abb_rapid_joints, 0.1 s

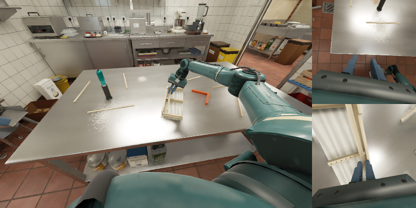R joints 81 48 -87 56 104 -70 38, 609 -368 83, 20 29 -94, 53 77 35, 10. L joints 95 74 -72 116 94 -86 19, 447 298 281, 38 -18 -91, -42 -91 0, 40. Torso joints 331. Base. Head -24 42. Camera 106 -34 506, 68 -30 -67, -40 -91 0
T_ROB_R: MoveAbsJ [81.2,48.2,-87.5,55.5,103.6,-70.0,38.0], vmax, fine, tool0;
T_ROB_R: g_MoveTo 10.2;
T_ROB_L: MoveAbsJ [95.4,73.6,-71.9,116.3,93.9,-86.3,19.1], vmax, fine, tool0;
T_ROB_L: g_MoveTo 40.2;
Set_torso [331.1];
Set_base [0.0,0.0,0.0];
Set_head [-23.8,42.1];

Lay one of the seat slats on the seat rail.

T_ROB_R: MoveAbsJ [80.5,47.5,-87.5,54.6,103.3,-69.3,38.4], vmax, fine, tool0;
T_ROB_R: g_MoveTo 0.3;
